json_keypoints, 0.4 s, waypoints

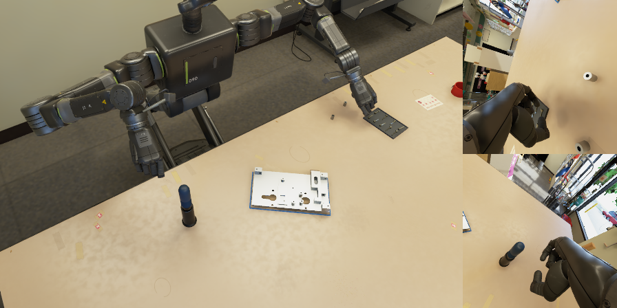R 436 -337 239, 0 0 -100, 99 -17 0, 12, tips 18 28 106, 18 66 107, 6 44 74, -10 40 66, -22 39 59. L 455 530 31, 15 40 -91, -93 36 0, 12, tips 18 -28 106, 18 -66 108, 6 -44 74, -10 -40 66, -22 -39 59. Base. Camera 1074 -503 1057, -54 35 -77, 54 84 0
{"right": {"points": [436.0, -337.0, 359.1, 420.8, -334.7, 239.0, 452.0, -340.1, 239.1], "thumb": [17.8, 28.0, 106.0], "index": [17.6, 65.8, 107.4], "middle": [6.3, 43.7, 73.8], "ring": [-9.9, 40.0, 65.8], "little": [-21.6, 39.1, 59.0]}, "left": {"points": [437.0, 482.3, 139.9, 440.2, 535.7, 31.2, 470.4, 523.9, 31.2], "thumb": [17.6, -27.6, 106.2], "index": [17.6, -66.3, 108.1], "middle": [6.4, -43.8, 74.1], "ring": [-10.0, -40.1, 65.7], "little": [-21.5, -38.7, 59.4]}, "base": [0.0, 0.0, 0.000]}

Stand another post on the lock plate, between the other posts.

{"right": {"points": [435.0, -336.9, 359.5, 419.9, -334.7, 239.5, 451.1, -340.0, 239.6], "thumb": [17.6, 27.6, 106.5], "index": [17.4, 65.8, 107.2], "middle": [6.3, 43.8, 73.9], "ring": [-9.9, 39.9, 65.8], "little": [-21.5, 39.2, 59.1]}, "left": {"points": [386.6, 511.8, 168.1, 384.7, 533.2, 48.9, 408.4, 511.5, 49.0], "thumb": [17.6, -27.8, 106.2], "index": [17.6, -66.1, 108.0], "middle": [6.4, -43.6, 73.7], "ring": [-10.0, -40.1, 65.4], "little": [-21.4, -38.7, 59.4]}, "base": [-0.1, 0.2, 0.000]}
